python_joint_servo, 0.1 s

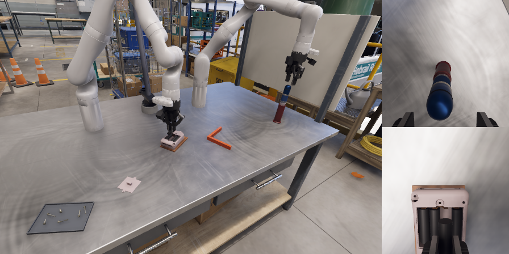R joints 56 33 20 108 -18 42 -84, 373 -37 93, -1 2 -100, -86 -52 0, 13. L joints -59 36 -42 74 23 79 139, 472 634 264, 0 0 -100, 87 -50 0, 63. Camera 1053 -381 554, -71 47 -52, 52 85 6
right.servo_j([0.980, 0.575, 0.348, 1.888, -0.310, 0.726, -1.474])
right.gripper.move(0.013)
left.servo_j([-1.033, 0.623, -0.731, 1.285, 0.408, 1.381, 2.418])
left.gripper.move(0.063)

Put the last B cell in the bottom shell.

right.servo_j([0.927, 0.571, 0.313, 1.894, -0.349, 0.725, -1.421])
right.gripper.move(0.007)
